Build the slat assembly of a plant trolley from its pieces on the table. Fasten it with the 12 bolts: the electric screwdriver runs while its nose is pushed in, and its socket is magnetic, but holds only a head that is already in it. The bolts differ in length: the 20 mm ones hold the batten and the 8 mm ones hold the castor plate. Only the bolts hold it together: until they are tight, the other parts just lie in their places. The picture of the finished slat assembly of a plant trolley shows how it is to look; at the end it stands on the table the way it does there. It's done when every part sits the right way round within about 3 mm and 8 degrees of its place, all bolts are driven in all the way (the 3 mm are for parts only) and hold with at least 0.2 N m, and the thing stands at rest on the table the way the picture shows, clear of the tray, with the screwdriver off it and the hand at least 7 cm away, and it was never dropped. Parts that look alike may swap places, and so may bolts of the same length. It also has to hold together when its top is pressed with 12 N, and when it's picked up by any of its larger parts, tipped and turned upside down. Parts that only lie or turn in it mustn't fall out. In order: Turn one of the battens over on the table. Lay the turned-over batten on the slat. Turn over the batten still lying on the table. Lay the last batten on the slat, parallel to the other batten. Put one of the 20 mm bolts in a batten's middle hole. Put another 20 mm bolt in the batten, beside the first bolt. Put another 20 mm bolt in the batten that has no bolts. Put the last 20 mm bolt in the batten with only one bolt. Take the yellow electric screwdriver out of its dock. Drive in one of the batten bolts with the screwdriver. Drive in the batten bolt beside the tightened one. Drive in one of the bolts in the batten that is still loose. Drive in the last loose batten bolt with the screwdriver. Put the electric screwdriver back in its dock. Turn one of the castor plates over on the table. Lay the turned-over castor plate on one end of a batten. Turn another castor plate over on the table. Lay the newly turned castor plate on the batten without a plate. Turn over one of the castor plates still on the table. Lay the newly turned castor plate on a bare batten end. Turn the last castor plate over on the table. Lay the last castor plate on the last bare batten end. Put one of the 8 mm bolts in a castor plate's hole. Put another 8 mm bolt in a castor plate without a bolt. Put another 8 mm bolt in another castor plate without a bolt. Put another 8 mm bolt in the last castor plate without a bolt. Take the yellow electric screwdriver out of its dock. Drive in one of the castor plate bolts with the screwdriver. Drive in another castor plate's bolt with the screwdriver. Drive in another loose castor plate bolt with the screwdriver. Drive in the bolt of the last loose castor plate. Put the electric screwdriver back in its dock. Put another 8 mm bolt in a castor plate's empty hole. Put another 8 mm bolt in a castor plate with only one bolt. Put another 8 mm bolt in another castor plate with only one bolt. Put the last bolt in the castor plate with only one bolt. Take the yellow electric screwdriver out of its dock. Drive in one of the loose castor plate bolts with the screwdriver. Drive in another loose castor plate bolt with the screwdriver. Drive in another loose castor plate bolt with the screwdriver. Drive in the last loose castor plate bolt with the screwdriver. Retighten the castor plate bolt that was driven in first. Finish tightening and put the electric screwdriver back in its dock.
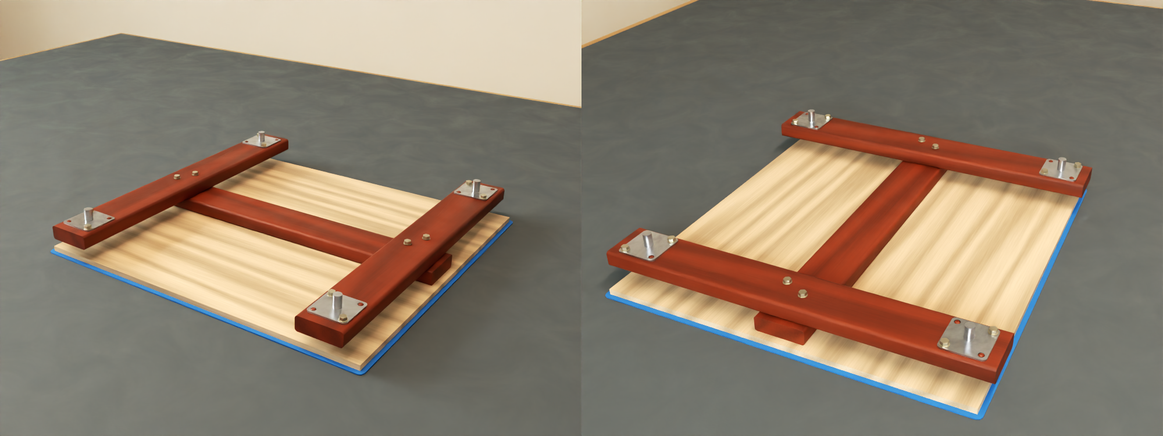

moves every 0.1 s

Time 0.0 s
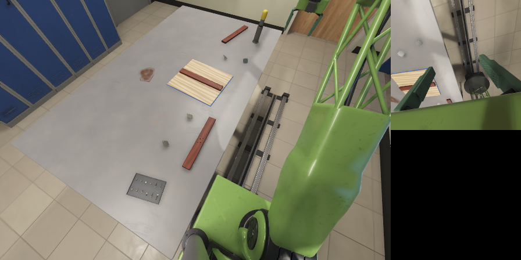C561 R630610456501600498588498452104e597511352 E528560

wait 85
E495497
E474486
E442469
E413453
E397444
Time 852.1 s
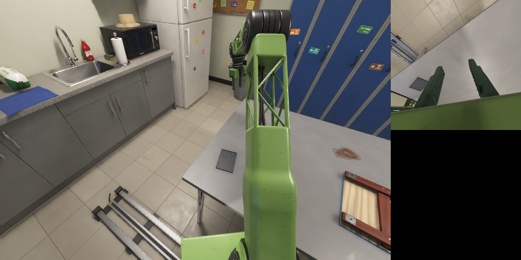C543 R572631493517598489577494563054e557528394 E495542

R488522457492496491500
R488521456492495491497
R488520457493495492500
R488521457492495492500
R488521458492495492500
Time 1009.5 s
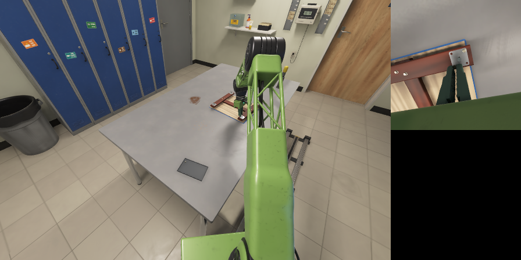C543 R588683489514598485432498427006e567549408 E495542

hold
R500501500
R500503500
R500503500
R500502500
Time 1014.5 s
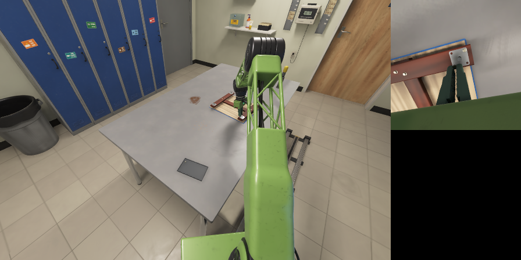C543 R588684489514598485432498427006e567550409 E495542

hold
hold
hold
hold
hold
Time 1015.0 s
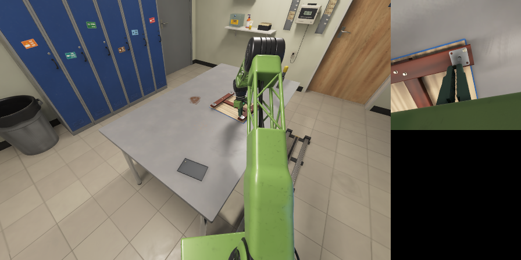C543 R588684489514598485432498427006e567550409 E495542

hold
hold
hold
hold
hold
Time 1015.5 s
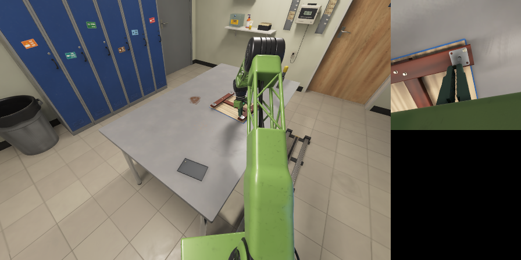C543 R588684489514598485432498427006e567550409 E495542

hold
hold
hold
hold
hold
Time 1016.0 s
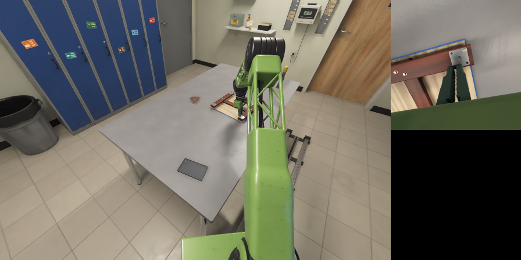C543 R588684489514598485432498427006e567550409 E495542

hold
hold
hold
hold
hold
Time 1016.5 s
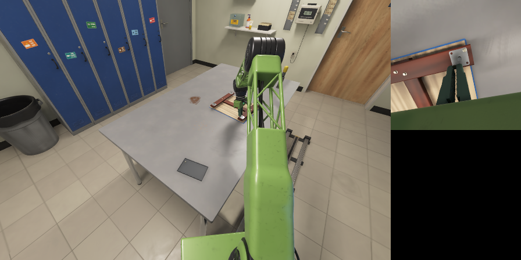C543 R588684489514598485432498427006e567550409 E495542

hold
hold
hold
hold
hold
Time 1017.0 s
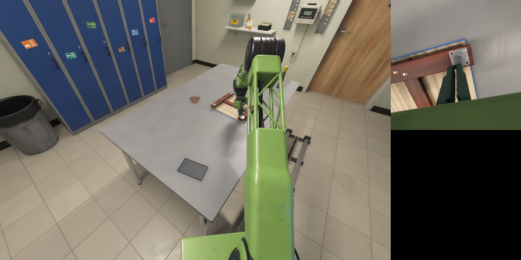C543 R588684489514598485432498427006e567550409 E495542

hold
hold
hold
hold
hold
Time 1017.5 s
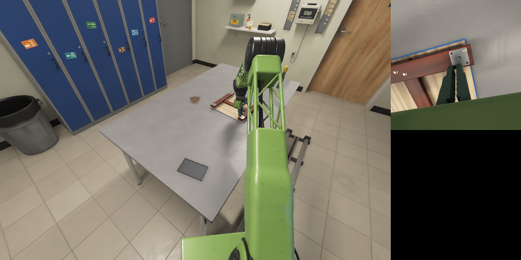C543 R588684489514598485432498427006e567550409 E495542

hold
hold
hold
hold
hold
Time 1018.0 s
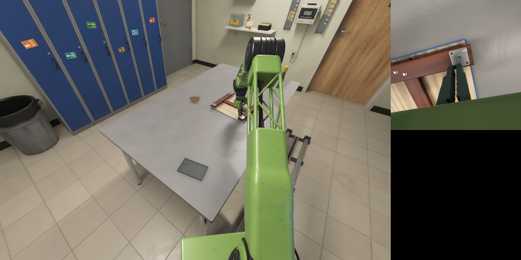C543 R588684489514598485432498427006e567550409 E495542

hold
hold
hold
hold
hold
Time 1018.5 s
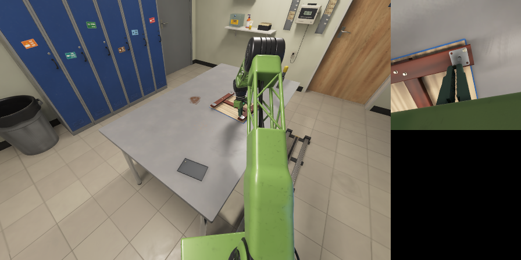C543 R588684489514598485432498427006e567550409 E495542

hold
hold
hold
hold
hold
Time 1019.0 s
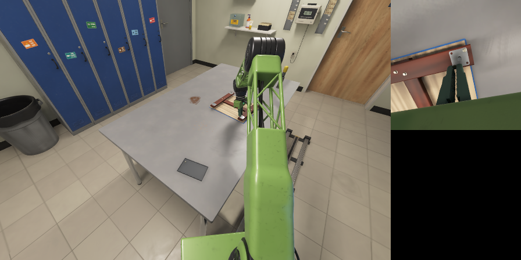C543 R588684489514598485432498427006e567550409 E495542

hold
R500501500500500500515
R500501500500500500505
hold
hold
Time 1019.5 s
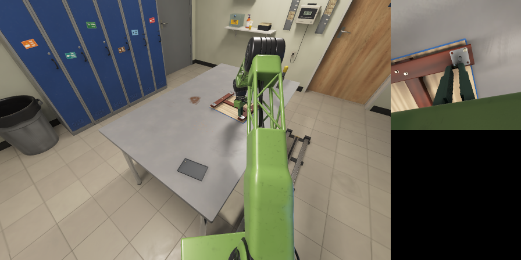C543 R588683490514598485432498427013e567550409 E495542

R500501500
hold
R500500500
R500498500
R500493500
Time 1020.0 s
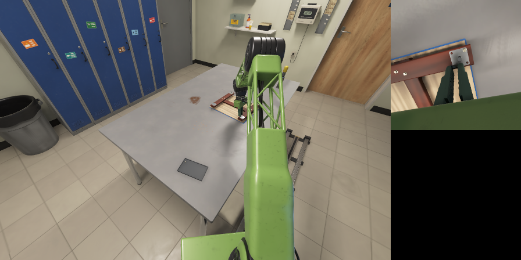C543 R588683489514598485432498427011e567549409 E495542

R500488500
R500484500
R500479499
R500477499
R500481500
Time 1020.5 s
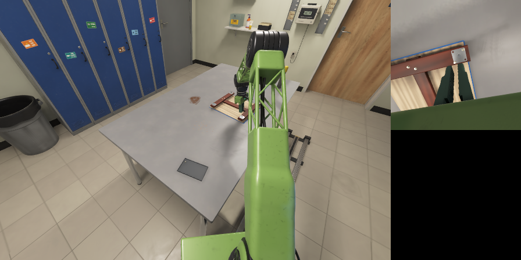C543 R588673489514598485432498427011e566544405 E495542

R500489501
hold
hold
hold
hold
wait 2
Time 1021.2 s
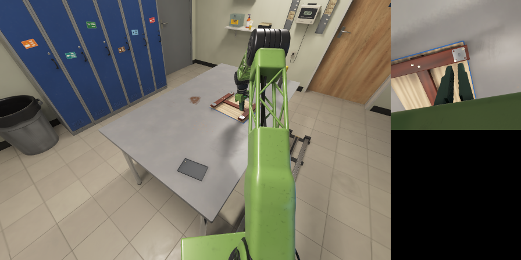C543 R588671489514598485432498427011e566542404 E495542

B497503501
B489510503
B480519506
B472527509
B465533511
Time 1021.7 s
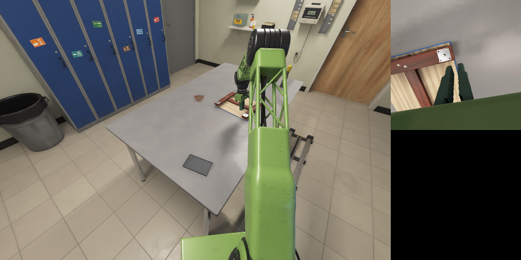C543 R588671489514598485432498427011e564542402 E495542

B460538512
B457542513
B456544514
B456545514
B459544513
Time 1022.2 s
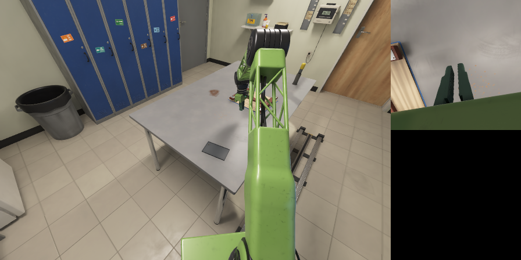C543 R588670489514598485432498427011e566542404 E495542

R500500500 B462540512
B467535511
B474530509
B481522507
B488513504
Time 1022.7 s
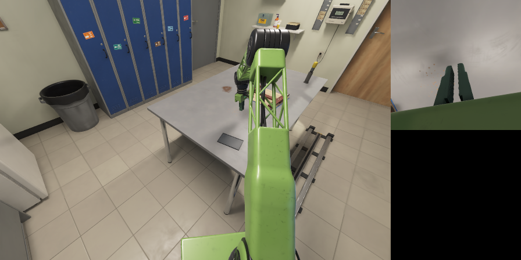C543 R588670489514598485432499427011e566542404 E495542

hold
hold
hold
hold
hold
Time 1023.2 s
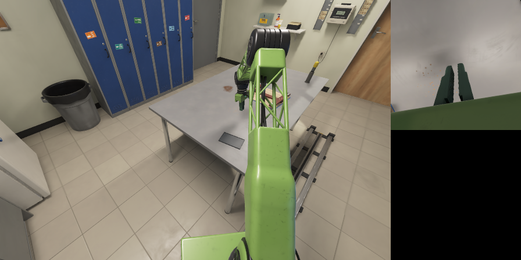C543 R588670489514598485432498427011e566542404 E495542

R500500500
hold
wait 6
R499500498499496499500
R499500496497491497505
R498500493494484495500
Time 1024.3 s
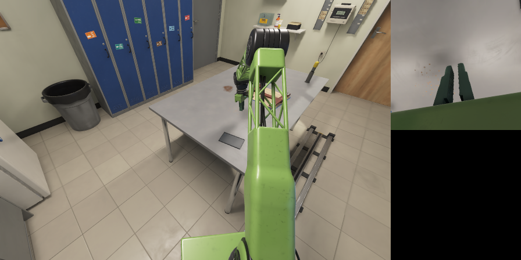C543 R587670488517597484437498422017e565542404 E495542

R497500490492478493497
R497500488491476492500
R496499488490475492500
R497500489489475492500
R496500489488475492500
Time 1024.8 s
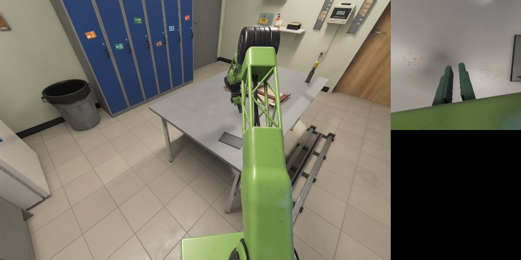C543 R585670482538590480477488403014e556541404 E495542

R496500489487475493503
R495500490487476493504
R495500490487476492500
R496500489487477492500
R496499489486477492500
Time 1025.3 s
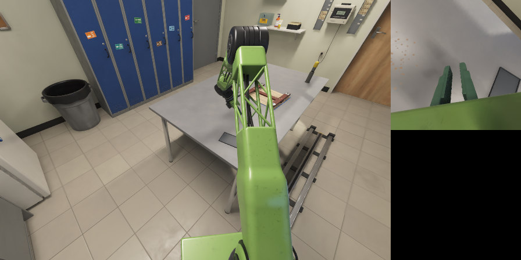C543 R582671476560578482519464409018e547540404 E495542

R495499490485477492500
R494500491484477493500
R495500491484478493504
R495501491485478492500
R494501491484478492505
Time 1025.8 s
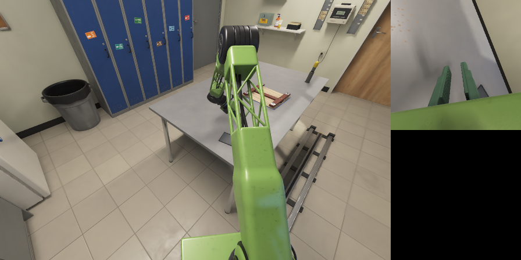C543 R579671470576564492547436439022e538540403 E495542

R494501491483479491500
R494501492483479491500
R492501493483479492500
R494501492483480492500
R494502492483480491500
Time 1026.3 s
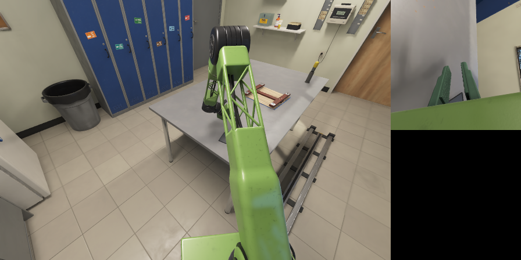C543 R576672466586550506551415485023e531540403 E495542

R494502493483480491504
R493501492482480491500
R493502492482480491505
R492502493482480490500
R492502493482480490500
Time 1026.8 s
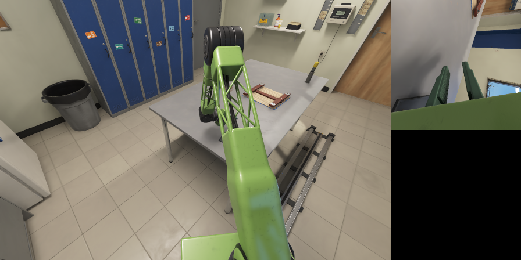C543 R572673461588540526531411533029e525540402 E495542

R492503492483481490500
R492503492483481490500
R491505493483480490500
R491504492483480490504
R490504492483481489500
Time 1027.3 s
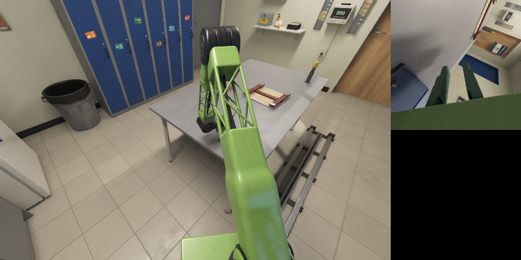C543 R568675456582535546494425566029e522540401 E495542

R489504492483481489500
R489505491483480489500
R491505491484479488497
R490506491484479488500
R490507491484480489500
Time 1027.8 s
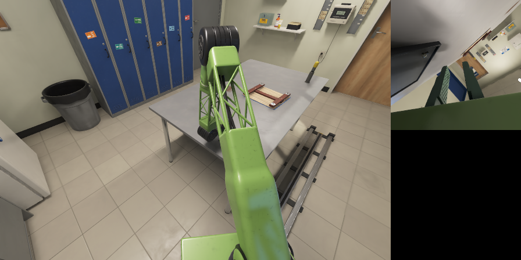C543 R562678451568535564452455575029e522540401 E495542

R489506490485480489500
R488507489486479488500
R487507489487479488500
R488508490487479489500
R491507491489483491500
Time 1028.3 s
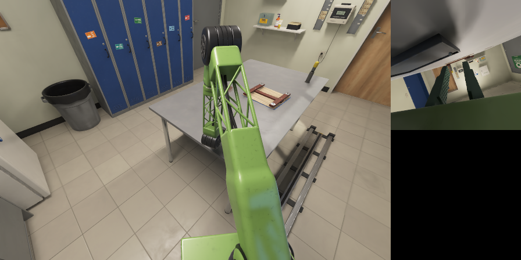C543 R556681445548541577418490557029e524539401 E495542

R494505493493488494500
R496503497496493497500
hold
hold
R500500500500500500500
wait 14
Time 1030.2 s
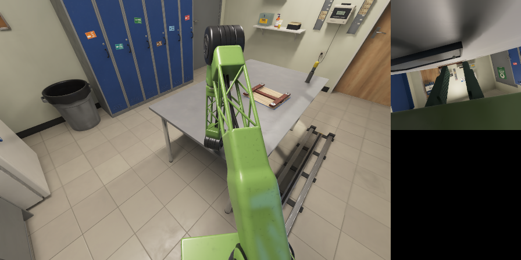C543 R554682443542544580412498547029e526539402 E495542

R500502501500498500487
R500505504500495500500
R501507505500493500484
R501506504500495500500
R501504502500497500500
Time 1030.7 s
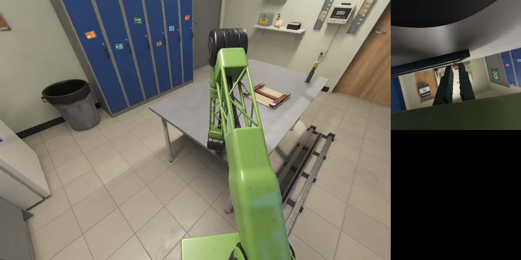C543 R554685445535544583408499540013e530542404 E495542

R500503501
R502502501500500500496
R502501501
R502501500
R501502500
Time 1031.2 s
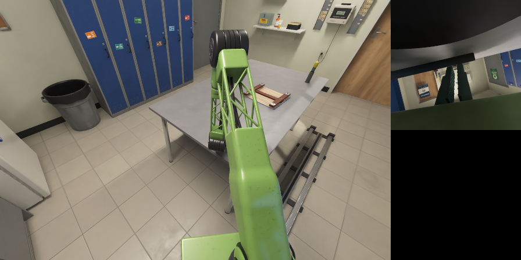C543 R555686446535544583408499539009e531543405 E495542

R500503500
R500503500
R500503500
hold
hold
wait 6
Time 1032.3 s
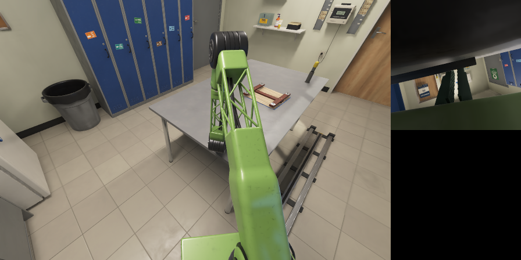C543 R555687446535544583408499539009e531544406 E495542

hold
hold
hold
hold
hold
hold
hold
hold
hold
R499500499
hold
R499501499
R500502499
hold
R500502500
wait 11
R500501500
R500500501
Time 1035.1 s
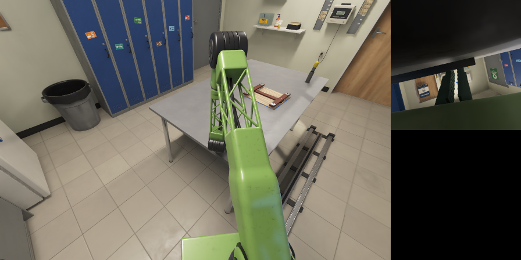C543 R555687445535544583408499539009e531544406 E495542

hold
R499501500
hold
hold
R500501500
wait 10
R500501500500500500495
hold
hold
hold
hold
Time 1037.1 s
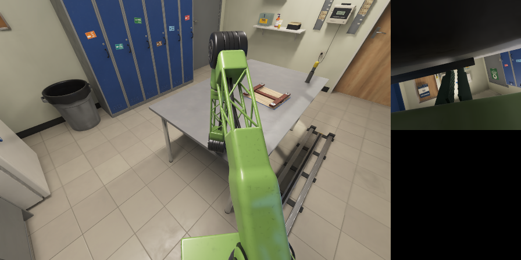C543 R555687445535544583408499539007e531544406 E495542

hold
hold
hold
R500498500
R500493500
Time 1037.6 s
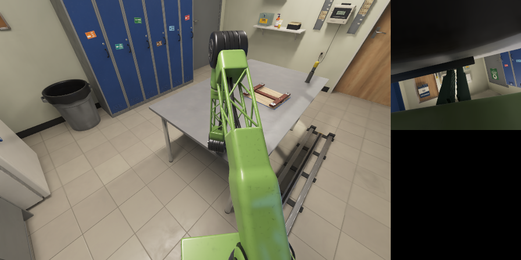C543 R555686445535544583408499539006e531544405 E495542

R500489500
R500489500
R500492500
hold
hold
hold
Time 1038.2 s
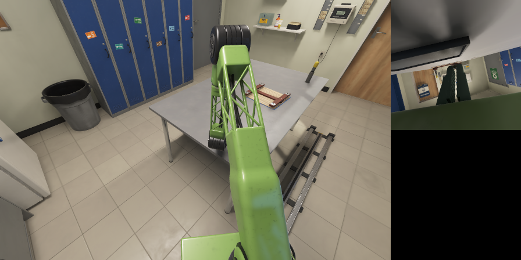C543 R555682445535544583408499539006e531539402 E495542

hold
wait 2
R500496500
R500489501
R500480501
R500471500
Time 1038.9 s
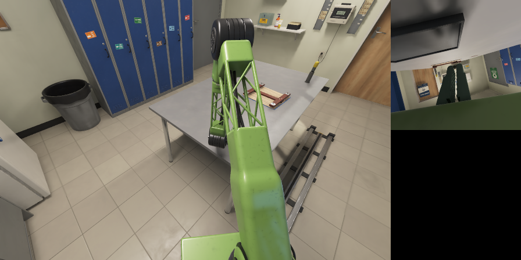C543 R555677446535544583408499539006e532534399 E495542

R500470499
R500477499
R499487500
R499494500
hold
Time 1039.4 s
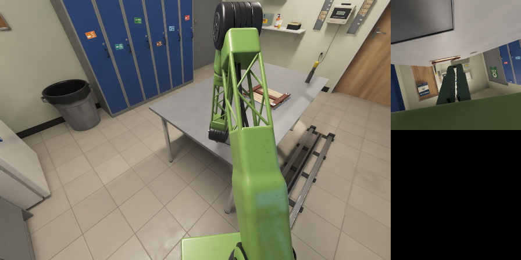C543 R555667445535544583408499539006e533524390 E495542

hold
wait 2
B502498499
B506494499
B510489498
B513485496
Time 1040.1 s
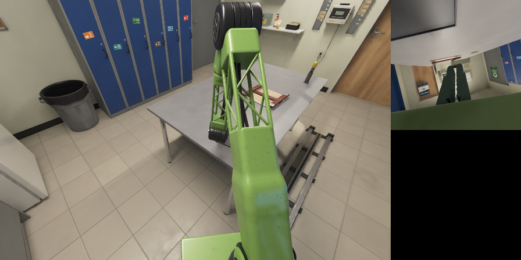C543 R555667445535544583408499539006e532524389 E495542

B516481495
B520477495
B524473494
B527469493
R501500500 B531466492
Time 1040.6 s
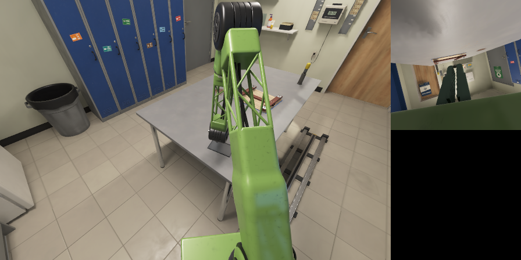C543 R555667445535544583408499539006e530524388 E495542

B534463491
B536460490
B539458490
B542456490
B544454489
